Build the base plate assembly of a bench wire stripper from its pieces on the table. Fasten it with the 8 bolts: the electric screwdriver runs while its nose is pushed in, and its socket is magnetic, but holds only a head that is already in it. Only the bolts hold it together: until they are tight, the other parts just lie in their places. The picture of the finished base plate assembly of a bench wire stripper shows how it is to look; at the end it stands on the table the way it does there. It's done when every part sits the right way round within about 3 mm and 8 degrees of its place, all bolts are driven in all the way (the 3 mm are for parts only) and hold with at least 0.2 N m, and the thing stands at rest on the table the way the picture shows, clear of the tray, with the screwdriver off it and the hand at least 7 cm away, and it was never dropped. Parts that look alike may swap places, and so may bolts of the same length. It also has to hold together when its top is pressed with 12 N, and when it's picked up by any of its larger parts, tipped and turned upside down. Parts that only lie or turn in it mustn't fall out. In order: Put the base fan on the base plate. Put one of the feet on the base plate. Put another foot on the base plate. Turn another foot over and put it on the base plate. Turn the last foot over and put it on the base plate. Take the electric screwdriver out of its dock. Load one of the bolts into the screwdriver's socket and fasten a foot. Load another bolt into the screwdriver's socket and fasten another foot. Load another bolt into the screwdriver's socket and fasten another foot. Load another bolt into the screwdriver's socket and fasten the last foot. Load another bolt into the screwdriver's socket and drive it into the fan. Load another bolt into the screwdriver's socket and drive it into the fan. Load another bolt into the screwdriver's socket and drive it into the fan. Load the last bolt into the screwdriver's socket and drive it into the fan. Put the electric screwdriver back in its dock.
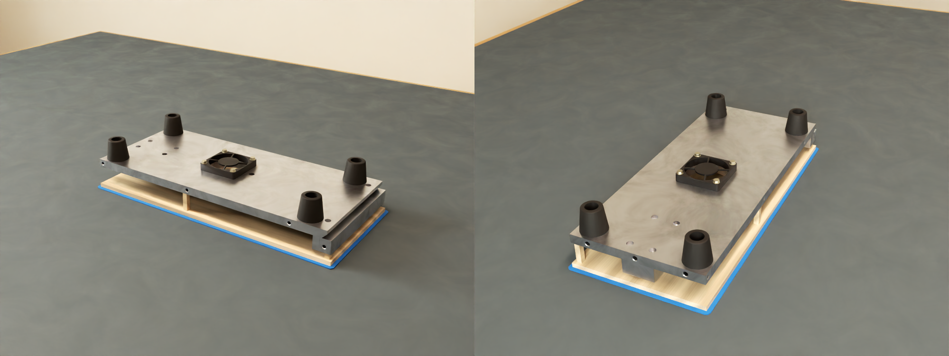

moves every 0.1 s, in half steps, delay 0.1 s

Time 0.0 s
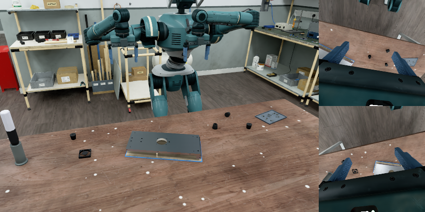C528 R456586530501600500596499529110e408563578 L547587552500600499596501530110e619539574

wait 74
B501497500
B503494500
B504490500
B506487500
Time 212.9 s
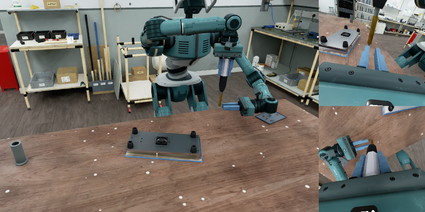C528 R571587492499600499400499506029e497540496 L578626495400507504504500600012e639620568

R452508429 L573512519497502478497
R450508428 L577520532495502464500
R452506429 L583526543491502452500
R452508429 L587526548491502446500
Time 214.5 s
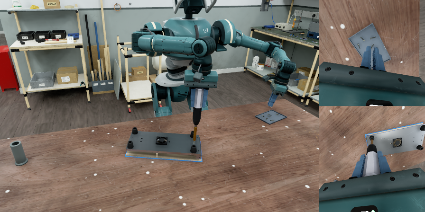C528 R537599442499600500400499506029e483551492 L650642530488599500521503598007e671585604

L527558512498502482500
L510552505
L501534502499500496500
L498516501
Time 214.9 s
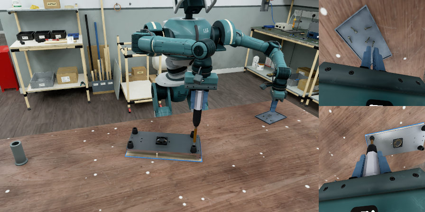C528 R537600442499600500400499506029e483552492 L655653533499600499523501597007e671585606

hold
hold
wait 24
R501502502
R501510502
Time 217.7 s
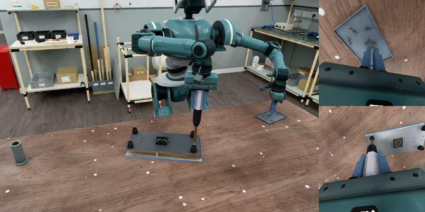C528 R537600442499600500400499506029e483552492 L655654533499600499523501597007e671586606

R501514502
R501512502
R501512502
R500512500
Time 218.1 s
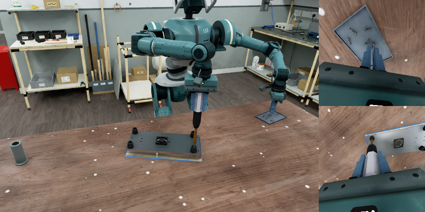C528 R537603442499600500400499506029e482553492 L655654533499600499523501597007e671586606

R500512500
R500510500
R498508501
R498508501
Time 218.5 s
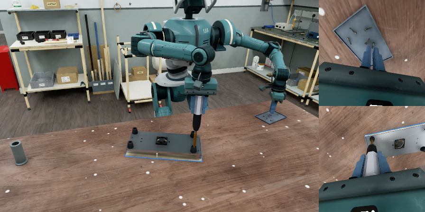C528 R538606442499600500400499506029e482554492 L655654533499600499523501597007e671586606

R500508500
R502510499
R502510499
R502508499
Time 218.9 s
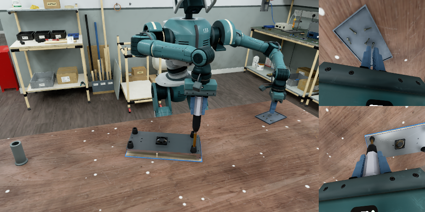C528 R538607442499600500400499506029e482555491 L655654533499600499523501597007e671586606

R502508499
hold
R502502499
R500500500
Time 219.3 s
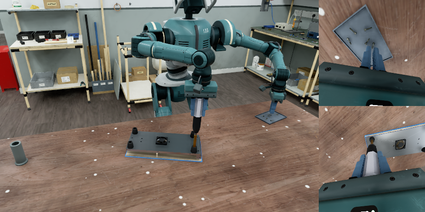C528 R538608442499600500400499506029e482555491 L655654533499600499523501597007e671586606

R500504500
R500508500
hold
hold
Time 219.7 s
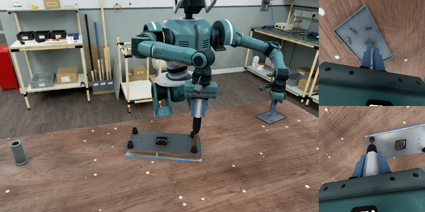C528 R538609442499600500400499506029e482556491 L655654533499600499523501597007e671586606

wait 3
R500508500e497520499
R500510500
hold
hold
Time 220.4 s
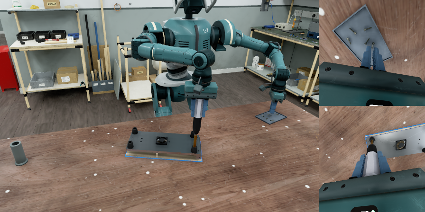C528 R538609442499600499400499506029e482558491 L655654533499600499523501597007e671586606

hold
hold
R497510499
R498510501
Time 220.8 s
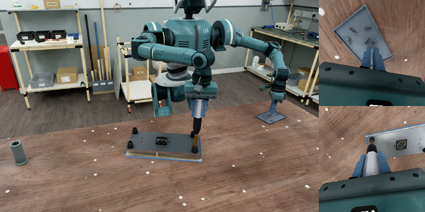C528 R538609442499600499400499506029e482558491 L655654533499600499523501597007e671586606

hold
hold
hold
hold
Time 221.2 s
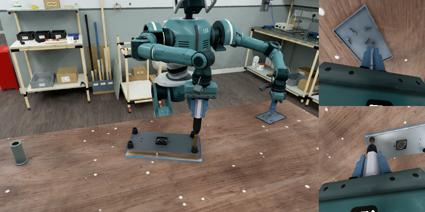C528 R538609442499600499400499506029e482558491 L655654533499600499523501597007e671586606

hold
hold
R500508500
hold
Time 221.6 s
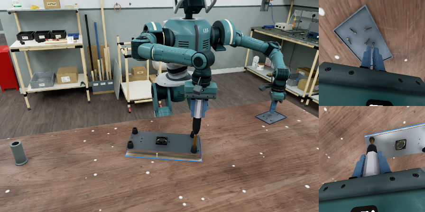C528 R538609442499600500400499506029e482558491 L655654533499600499523501597007e671586606

hold
hold
hold
hold
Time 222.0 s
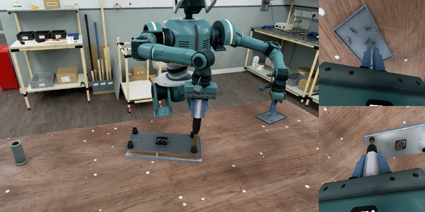C528 R538609442499600500400499506029e482558491 L655654533499600499523501597007e671586606

hold
hold
R500510500
hold
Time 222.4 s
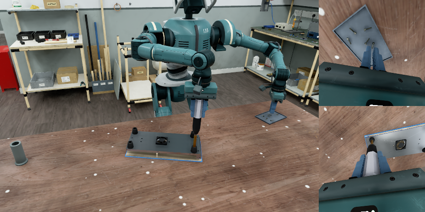C528 R538610442499600500400499506029e482558491 L655654533499600499523501597007e671586606

hold
hold
R499510498
hold
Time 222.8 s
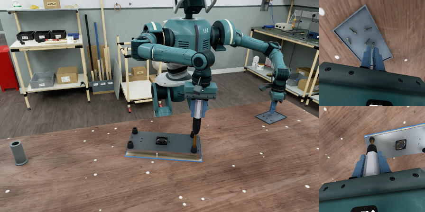C528 R538610442499600500400499506029e482558491 L655654533499600499523501597007e671586606

hold
hold
R500504500
R500498500
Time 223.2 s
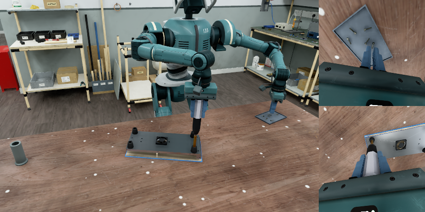C528 R538610442499600500400499506029e482558491 L655654533499600499523501597007e671586606

R500496500
R500496500
R500496500
hold
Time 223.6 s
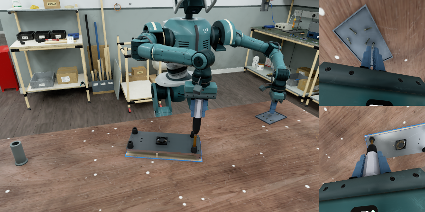C528 R538609442499600500400499506029e482558491 L655654533499600499523501597007e671586606

hold
hold
hold
hold
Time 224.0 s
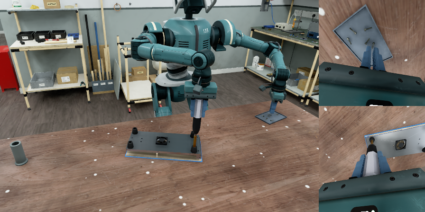C528 R538609442499600500400499506029e482558491 L655654533499600499523501597007e671586606

hold
hold
hold
hold
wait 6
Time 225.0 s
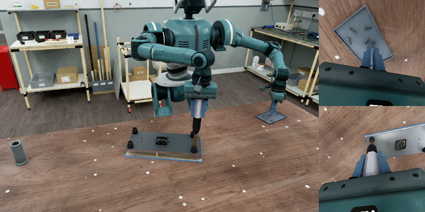C528 R538609442499600500400499506029e482558491 L655654533499600499523501597007e671586606

R500496500
hold
hold
hold
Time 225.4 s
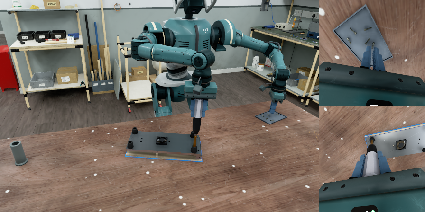C528 R538609442499600500400499506029e482558491 L655654533499600499523501597007e671586606

hold
hold
hold
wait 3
R502496499
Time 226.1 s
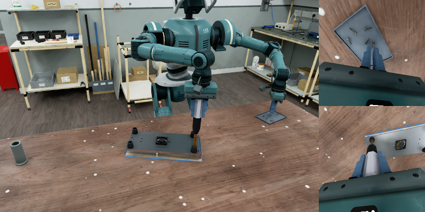C528 R538609442499600500400499506029e482558491 L655654533499600499523501597007e671586606

R502498499
R502500499
R500502500
hold
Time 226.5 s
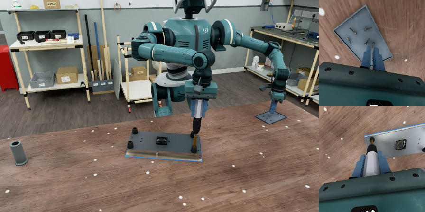C528 R538609442498600500400498506029e482558491 L655654533499600499523501597007e671586606

R501504497
R503504495
R503502497
R504502499
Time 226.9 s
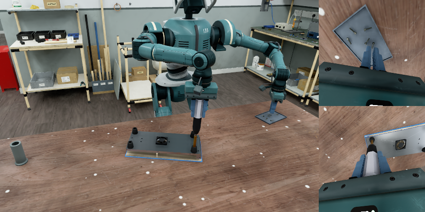C528 R538609442498600501400498506029e483558491 L655654533499600499523501597007e671586606

R503500503
R501500504
R499500503
R496500501
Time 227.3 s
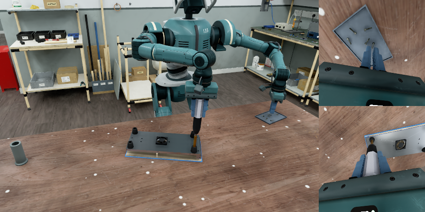C528 R538609442498600500400498506029e482558491 L655654533499600499523501597007e671586606

R496500499
R497500497
R499500496
R503500495
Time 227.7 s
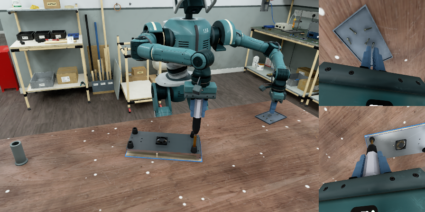C528 R538609442499600500400499506029e481558491 L655654533499600499523501597007e671586606

hold
R504500499
hold
R503498501
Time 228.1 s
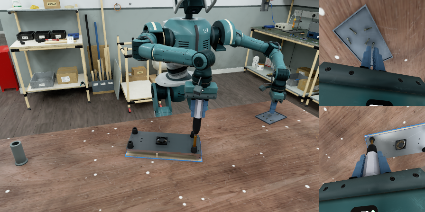C528 R538609442498600500400498506029e483558491 L655654533499600499523501597007e671586606

R501498502
R499500503
R498500501
R497500499
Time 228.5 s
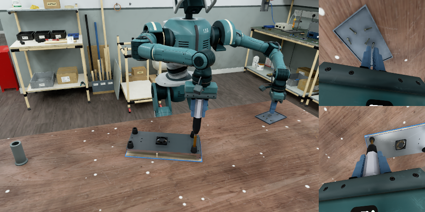C528 R538609442498600500400498506029e482558491 L655654533499600499523501597007e671586606

hold
R499500498
R501500497
hold
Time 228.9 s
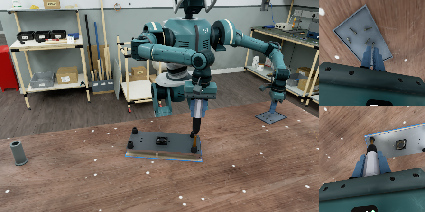C528 R538609442499600500400499506029e482558491 L655654533499600499523501597007e671586606

R502500499
hold
hold
hold
Re499522498
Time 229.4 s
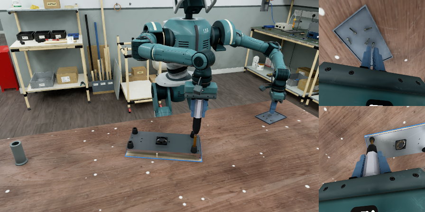C528 R538609442498600500400498506029e482558491 L655654533499600499523501597007e671586606

hold
R500502500
R500504500
R499506498
